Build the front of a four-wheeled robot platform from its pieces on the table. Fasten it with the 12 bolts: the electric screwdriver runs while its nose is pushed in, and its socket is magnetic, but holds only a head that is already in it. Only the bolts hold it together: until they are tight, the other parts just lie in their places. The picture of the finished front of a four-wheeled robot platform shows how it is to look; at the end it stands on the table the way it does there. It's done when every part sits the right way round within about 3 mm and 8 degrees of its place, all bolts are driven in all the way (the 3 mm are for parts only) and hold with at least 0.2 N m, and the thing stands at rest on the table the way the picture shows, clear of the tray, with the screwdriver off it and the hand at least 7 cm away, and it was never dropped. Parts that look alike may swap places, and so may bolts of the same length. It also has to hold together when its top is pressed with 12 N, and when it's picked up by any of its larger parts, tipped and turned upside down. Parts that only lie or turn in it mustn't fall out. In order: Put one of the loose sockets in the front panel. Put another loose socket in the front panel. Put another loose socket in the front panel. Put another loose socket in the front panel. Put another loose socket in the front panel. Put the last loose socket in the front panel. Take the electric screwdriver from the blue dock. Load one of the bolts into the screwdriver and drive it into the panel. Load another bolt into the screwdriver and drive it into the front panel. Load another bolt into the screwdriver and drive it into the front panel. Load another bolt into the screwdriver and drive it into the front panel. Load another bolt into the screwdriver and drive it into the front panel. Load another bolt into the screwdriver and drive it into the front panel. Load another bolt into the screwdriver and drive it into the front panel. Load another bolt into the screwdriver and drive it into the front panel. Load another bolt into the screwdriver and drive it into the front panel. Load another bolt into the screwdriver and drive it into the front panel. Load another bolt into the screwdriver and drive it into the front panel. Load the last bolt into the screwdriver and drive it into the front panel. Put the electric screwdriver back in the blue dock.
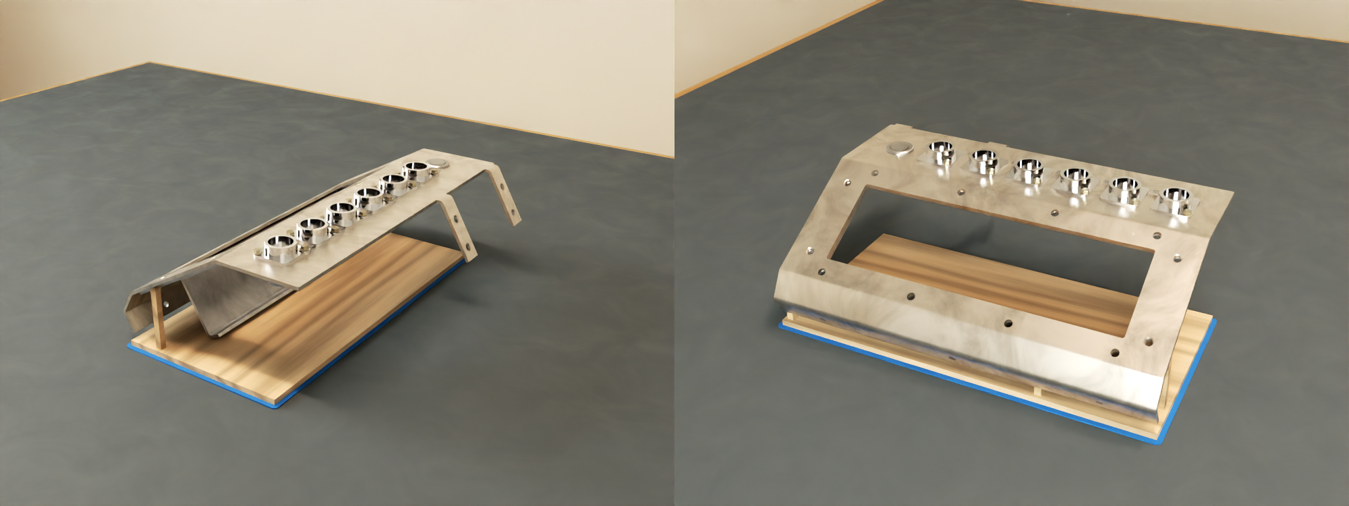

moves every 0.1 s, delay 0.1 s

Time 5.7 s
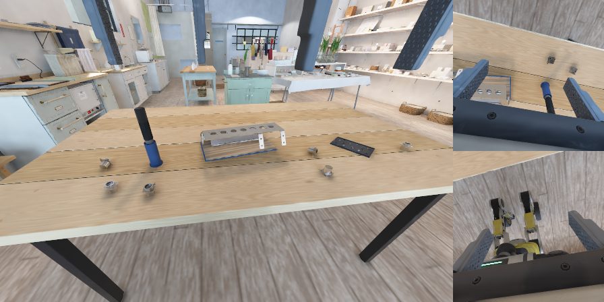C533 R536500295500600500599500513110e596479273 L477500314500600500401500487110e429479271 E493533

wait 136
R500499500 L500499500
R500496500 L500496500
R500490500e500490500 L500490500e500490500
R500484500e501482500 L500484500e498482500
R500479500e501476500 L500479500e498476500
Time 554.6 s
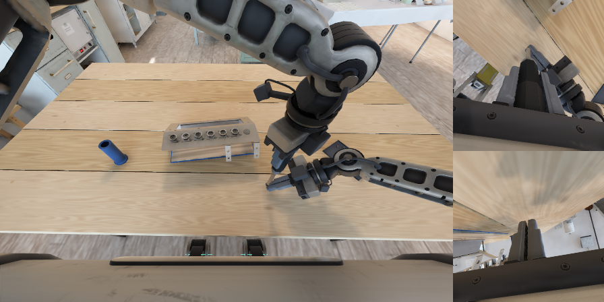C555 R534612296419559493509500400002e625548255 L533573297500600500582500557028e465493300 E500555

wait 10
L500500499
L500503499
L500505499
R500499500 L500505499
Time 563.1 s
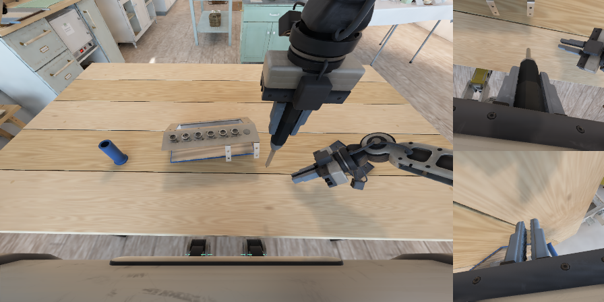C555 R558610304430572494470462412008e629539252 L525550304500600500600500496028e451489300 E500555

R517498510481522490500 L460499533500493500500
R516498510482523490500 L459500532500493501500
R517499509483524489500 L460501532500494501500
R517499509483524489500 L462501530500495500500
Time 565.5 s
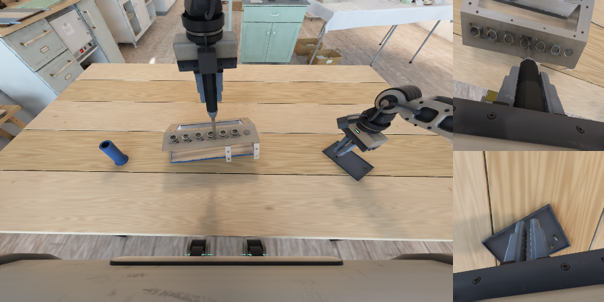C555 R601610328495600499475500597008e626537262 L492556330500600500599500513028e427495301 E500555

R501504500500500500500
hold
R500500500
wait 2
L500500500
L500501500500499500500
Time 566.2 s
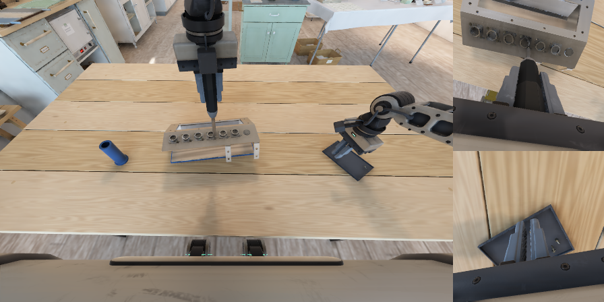C555 R601613328495600499475500597008e625538262 L492556330500600500599500513028e427495301 E500555

L500502500
L500502499
L500502499
L500502500
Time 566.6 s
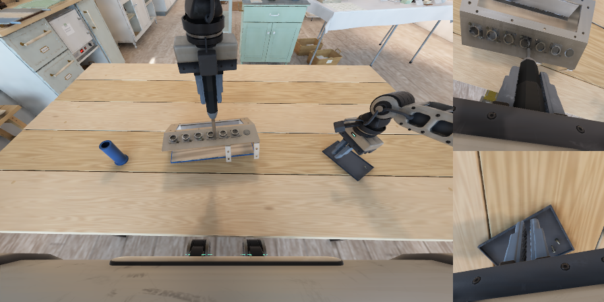C555 R601613328495600499475500597008e625538262 L492557330500600500599500513028e426496301 E500555

hold
hold
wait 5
L500500500
L500501500
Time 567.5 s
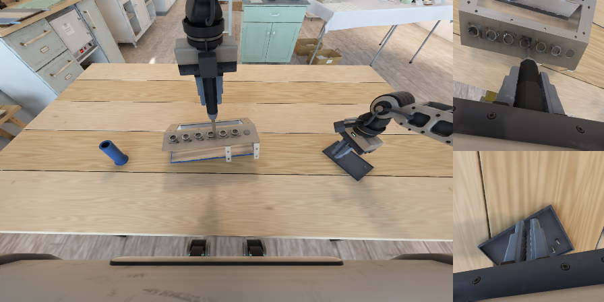C555 R601613328495600499475500597008e625538262 L492557330500600500599500514028e426496301 E500555

L500502500
hold
hold
L500501500
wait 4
L500500500
L500498500
hold
L500499501
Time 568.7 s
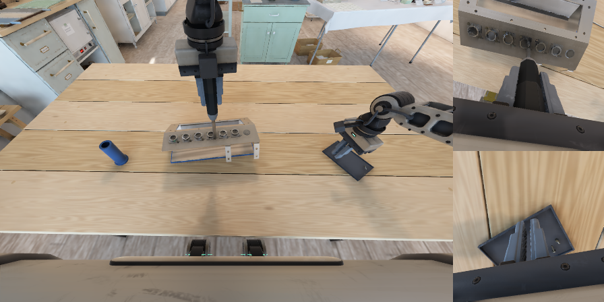C555 R601613328495600499475500597008e625538262 L492558330500600500599500513028e427496301 E500555

L500500501
L500501500
hold
hold
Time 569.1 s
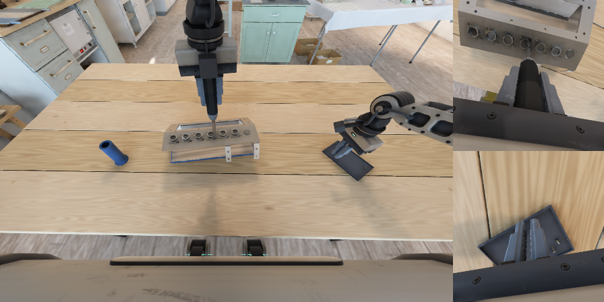C555 R601613328495600499475500597008e625538262 L492558330500600500599500513028e427496301 E500555

hold
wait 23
R500501500499499502500 L500502500
R501503500498499505500 L500503500
R502504501498498509500 L500505499
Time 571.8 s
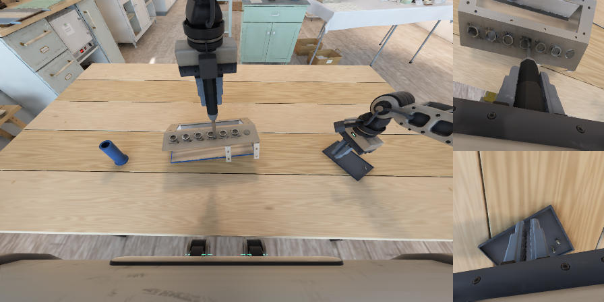C555 R601613328494600498475500597008e625539263 L492558331500600500599500514028e426497301 E500555

R502504502497498512500 L500505499
R501504501496498513500 L500505499
R501504501497497513500e497503507
R502503501498498510500 L500504500
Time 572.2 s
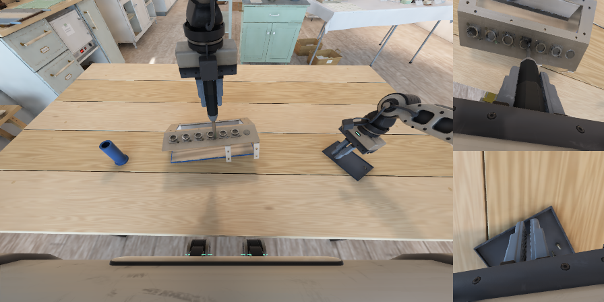C555 R602615328478597493472500596008e624540264 L492559330500600500599500514028e426497301 E500555

R502502501498499507500
R501503500498499504500 L500504500500501500500
R500504500
R500504500
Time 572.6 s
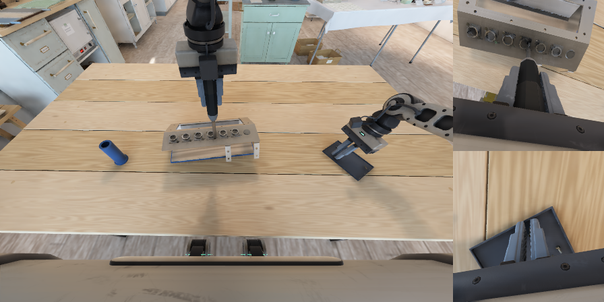C555 R603616329467594490470500595008e623541266 L492559330500600500599500513028e427497301 E500555

R500504500
R500503500 L500504500
R500504500
L500505500
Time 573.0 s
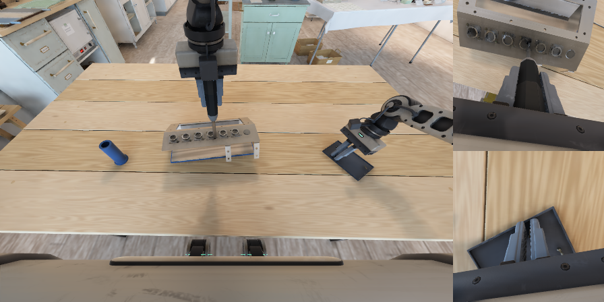C555 R602617328467594490469500595008e623542266 L492559330500600500599500513028e427497301 E500555

hold
hold
R500502501500500500492
hold
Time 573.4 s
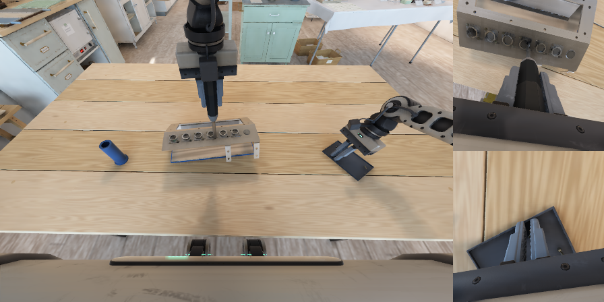C555 R603617328467594490469500595008e623542266 L492559330500600501599500513028e427497302 E500555

hold
R500502500
hold
hold
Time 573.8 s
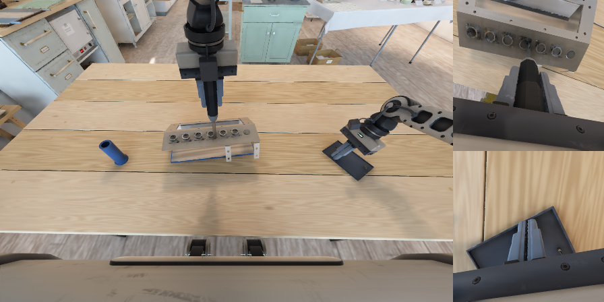C555 R603617329467594490470500595002e623542266 L492559330500600501599500513028e427497302 E500555

hold
L500504501
hold
R500497500
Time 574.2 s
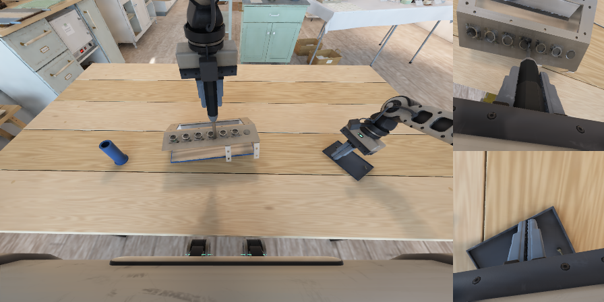C555 R603617329467594490470500595002e623542266 L492559331500600500599500513028e427497302 E500555

R500492500 L500504500
R500488501
R500488501 L500504500
R500492500
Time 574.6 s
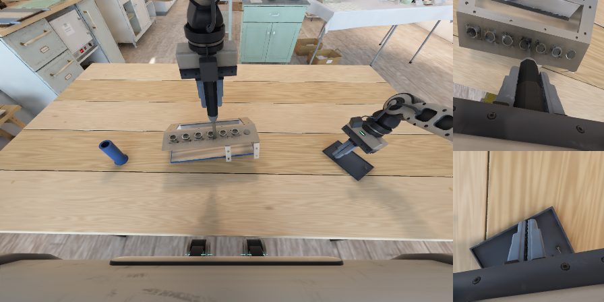C555 R602614329467594490469500595002e623541266 L492559330500600500599500513028e427497302 E500555

hold
hold
hold
hold
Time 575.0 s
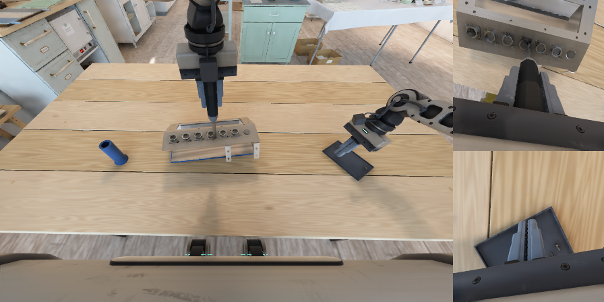C555 R603612329467594490470500595002e624540265 L492559330500600500599500514028e427497302 E500555

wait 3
L500504500
hold
L500503501
L500501501
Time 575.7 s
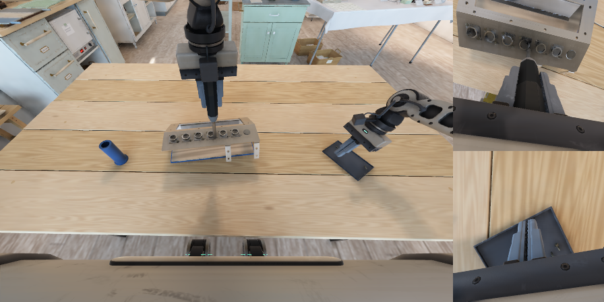C555 R602612329467594490469500595002e624540265 L492559330500600500599500513028e427497302 E500555

L500500500
L500499500
hold
hold
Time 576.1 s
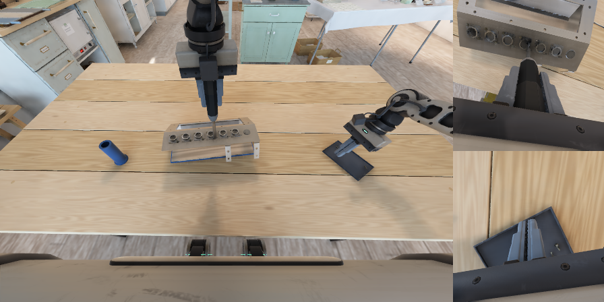C555 R602612328467594490469500595002e624540265 L492559330500600500599500513028e427497301 E500555

hold
hold
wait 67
R500503500
R501508501
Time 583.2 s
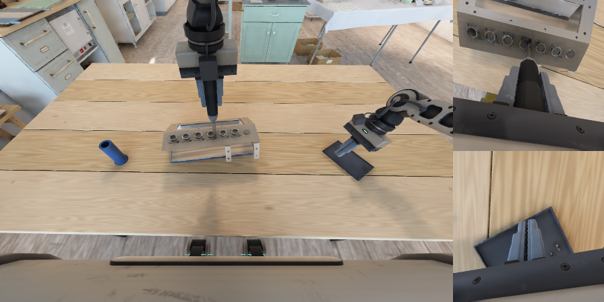C555 R602613328467594490469500595002e624540265 L492559330500600500599500513028e427497301 E500555

R500511501
R500511500500500500515
R500508499500500500509
hold
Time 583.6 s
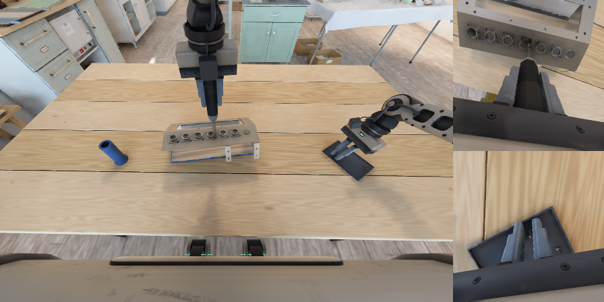C555 R603617329467594489469500595014e623541266 L492559330500600500599500513028e427497301 E500555

hold
hold
hold
hold
